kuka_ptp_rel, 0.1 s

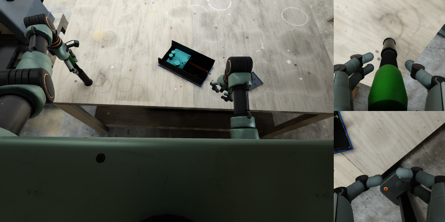R joints 7 1 94 -2 -98 130, 472 -254 127, 6 -5 -100, -64 -77 0, 21, tips 0 -20 130, 12 19 131, -12 18 130. L joints 47 22 33 14 -82 6, 603 466 160, 0 1 -100, -91 -41 0, 56, tips 0 37 146, 12 -36 146, -12 -36 147. Torso joints 855. Base. Camera 110 2 830, 36 0 -93, 1 -100 0

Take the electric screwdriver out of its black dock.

R: GRIP(21.1)
L: PTP_REL {A1 0.16, A2 -0.07, A3 -0.60, A4 -0.08, A5 0.44, A6 -0.09}
L: GRIP(46.1)
L: SET_thumb({thumb_x 0.0, thumb_y -1.2, thumb_z 0.0})
L: SET_index({index_x 0.0, index_y 1.0, index_z 0.0})
L: SET_middle({middle_x 0.0, middle_y 1.2, middle_z 0.0})
